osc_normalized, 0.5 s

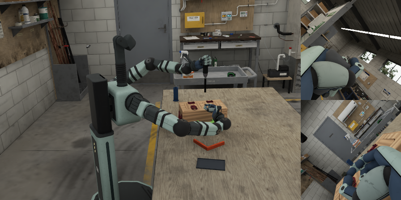R 475 -279 209, -49 85 19, 87 50 0, 0, tips 15 34 89, 16 45 91, 5 38 53, -8 36 47. L 461 -324 506, -35 -89 30, -93 29 -22, 0, tips 33 -54 86, 16 -30 64, 4 -28 61, -8 -26 55. Base. Camera -538 -1699 892, 39 85 -34, 90 -43 -5

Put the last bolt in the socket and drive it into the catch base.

[-0.002, 0.000, 0.000, 0.022, 0.021, 0.042, 1.00, 0.000, 0.000, 0.000, 0.000, 0.000, 0.000, 0.000, 0.000, 0.000, 0.000, 0.000, 0.000, -0.008, -0.001, -0.069, -0.005, 0.004, -0.028, 1.00, 0.000, 0.000, 0.000, 0.004, 0.006, 0.000, 0.004, 0.000, -0.006, -0.001, 0.000, 0.006, 0.000, 0.000, 0.000]
